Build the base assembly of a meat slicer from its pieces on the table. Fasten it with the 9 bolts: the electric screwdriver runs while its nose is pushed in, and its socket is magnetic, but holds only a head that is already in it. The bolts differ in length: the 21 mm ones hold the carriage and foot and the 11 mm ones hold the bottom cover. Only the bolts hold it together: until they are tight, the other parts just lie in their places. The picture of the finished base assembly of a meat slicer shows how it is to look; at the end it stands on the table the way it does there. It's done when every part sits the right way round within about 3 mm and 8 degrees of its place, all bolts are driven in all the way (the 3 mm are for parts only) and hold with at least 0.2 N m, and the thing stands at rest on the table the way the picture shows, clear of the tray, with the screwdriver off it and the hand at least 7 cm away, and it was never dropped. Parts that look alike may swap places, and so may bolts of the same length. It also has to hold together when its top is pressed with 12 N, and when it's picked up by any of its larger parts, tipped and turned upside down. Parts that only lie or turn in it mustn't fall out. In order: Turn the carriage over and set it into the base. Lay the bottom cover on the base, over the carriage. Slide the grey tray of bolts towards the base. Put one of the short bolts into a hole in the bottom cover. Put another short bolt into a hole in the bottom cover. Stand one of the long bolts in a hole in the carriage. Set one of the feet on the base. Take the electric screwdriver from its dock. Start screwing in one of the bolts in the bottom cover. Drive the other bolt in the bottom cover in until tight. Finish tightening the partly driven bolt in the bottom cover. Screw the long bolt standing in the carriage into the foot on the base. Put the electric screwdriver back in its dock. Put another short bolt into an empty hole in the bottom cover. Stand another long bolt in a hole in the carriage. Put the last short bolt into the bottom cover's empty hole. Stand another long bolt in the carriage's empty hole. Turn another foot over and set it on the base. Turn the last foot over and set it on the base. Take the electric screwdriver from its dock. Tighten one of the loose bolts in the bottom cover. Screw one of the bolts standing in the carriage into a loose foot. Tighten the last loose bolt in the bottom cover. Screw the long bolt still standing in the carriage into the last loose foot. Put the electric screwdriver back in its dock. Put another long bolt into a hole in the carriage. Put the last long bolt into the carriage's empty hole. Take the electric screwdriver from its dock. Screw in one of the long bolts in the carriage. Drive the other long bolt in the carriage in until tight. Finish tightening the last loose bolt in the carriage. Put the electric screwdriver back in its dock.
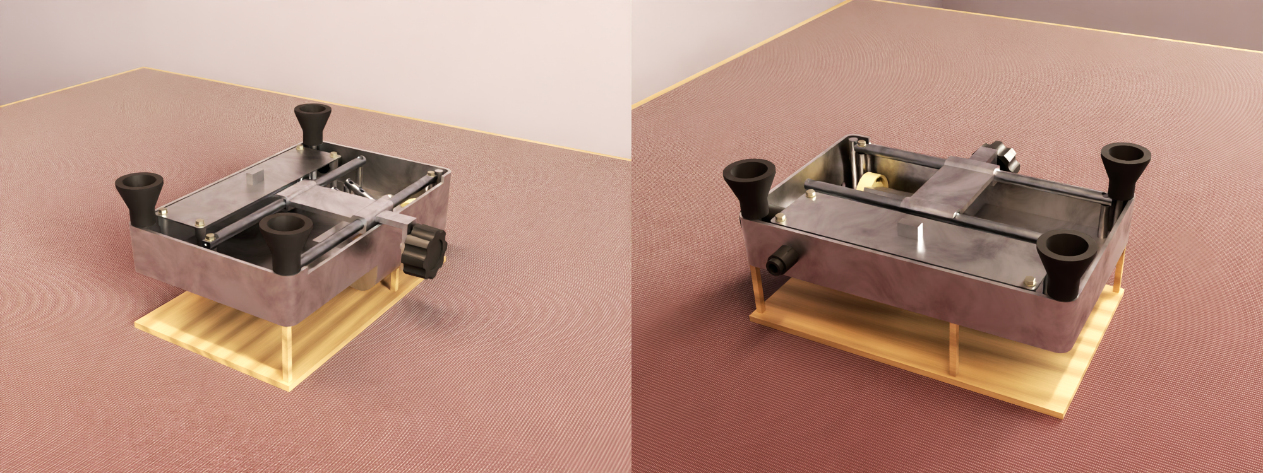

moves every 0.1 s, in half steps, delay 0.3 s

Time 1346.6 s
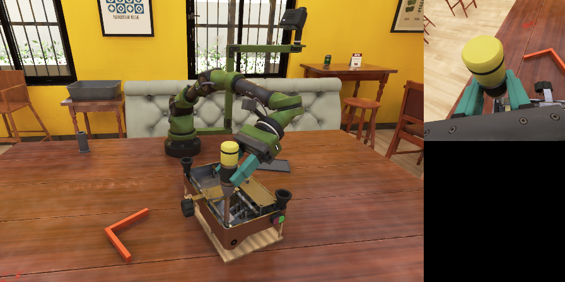C524 R508573366434555450440500580038e500539458

R498508500
R498508500502500500500
R498508500
R498508498
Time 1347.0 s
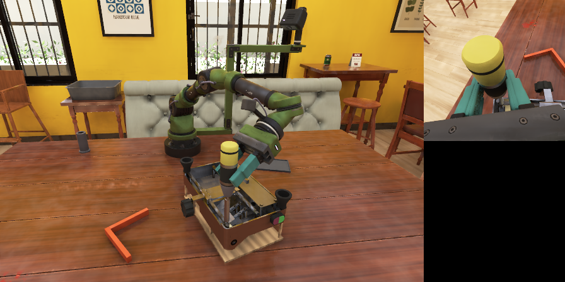C524 R508574366434555449439501580038e500538458

R500508498
hold
R502508500
hold
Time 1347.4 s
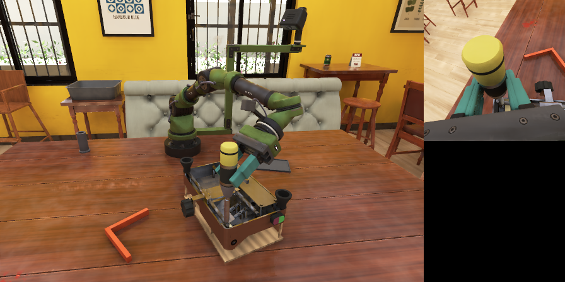C524 R508574366434556449439501579038e500538458

R500508502
hold
hold
hold
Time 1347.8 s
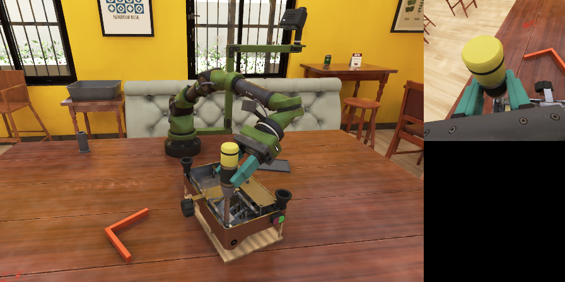C524 R508574366434555450439500580038e500539458

hold
hold
hold
hold
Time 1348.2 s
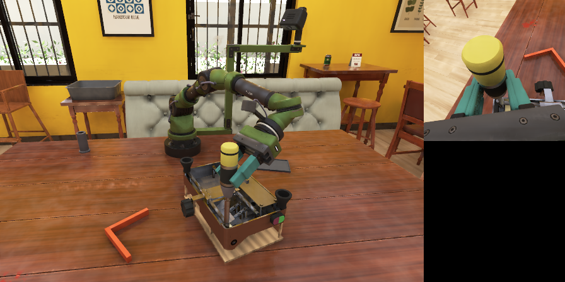C524 R508574366434555449439501580038e500538458

R500510500
hold
hold
R498508500
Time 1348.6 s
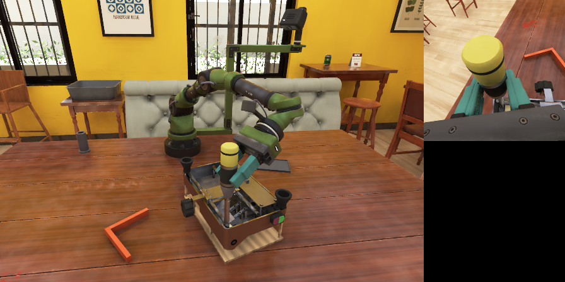C524 R508574366434555449439501580038e500538458

hold
R500508500
R500508500
hold
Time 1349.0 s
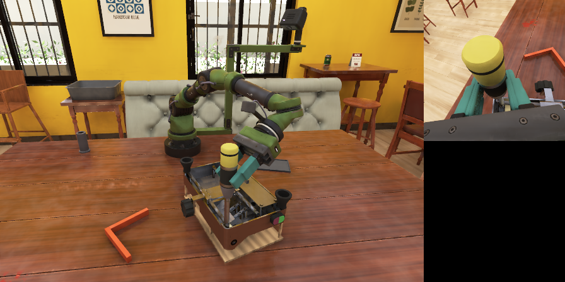C524 R508575366434556449439501580038e500538458

hold
R500508500
hold
R500508500
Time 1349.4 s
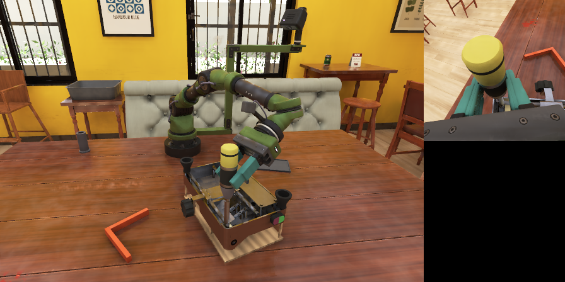C524 R508575366434555449439500580038e500538458

R498508500
R498508500
R498510500
hold
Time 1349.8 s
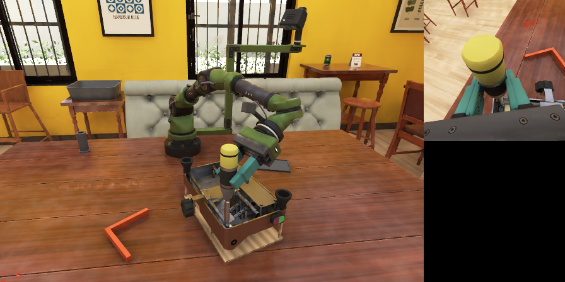C524 R508575366434555449439500579037e500538458

hold
hold
hold
hold
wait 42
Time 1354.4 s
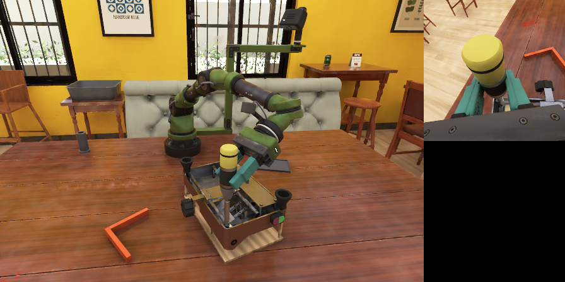C524 R508575366434556449439501580037e500538458

hold
hold
hold
hold
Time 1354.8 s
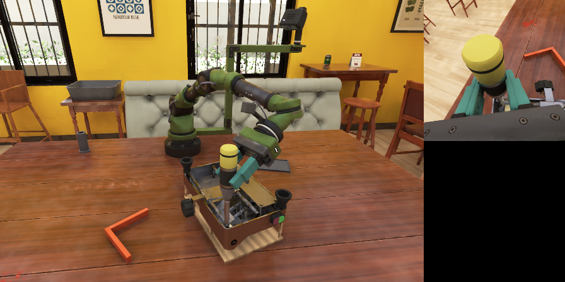C524 R508575366434556449439501580037e500538458

hold
hold
hold
hold
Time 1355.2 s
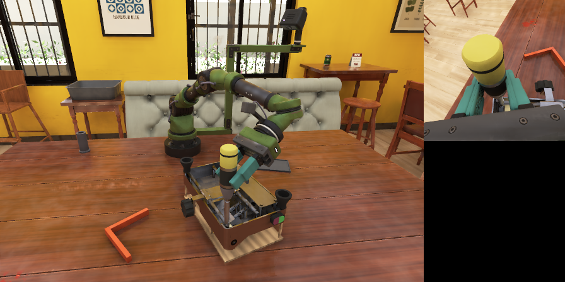C524 R508575366434556449439501580037e500538458

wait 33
R500504500
R498498500
R498490502
R496480511
R494468530502504500500
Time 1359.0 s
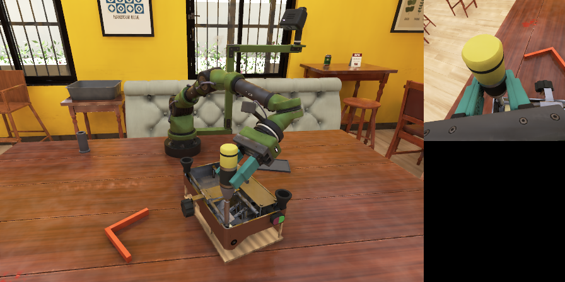C524 R508575366434555449439500580037e500538458

R490464553502508502500e481454526
R490472573500510500500
R485478591500512500500
R483484601500512500500
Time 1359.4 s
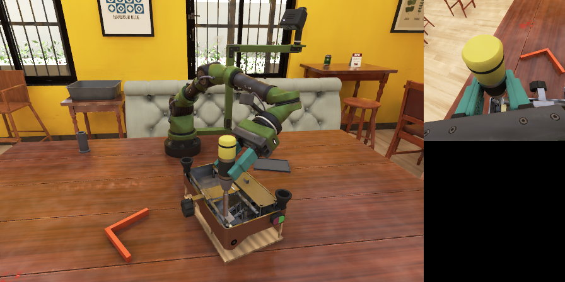C524 R507570371433556451441500581037e499534460

R482488605500512500500
R484488607500514500500
R486488607500514500500
R484490605500514500500
